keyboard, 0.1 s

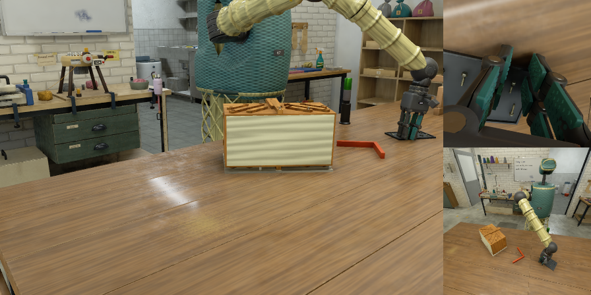R 671 363 1370, -15 99 -3, -98 -15 -15, 22. Base. Camera 387, 0 29 96, 100 1 0

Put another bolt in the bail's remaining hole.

> a1 r3 x1
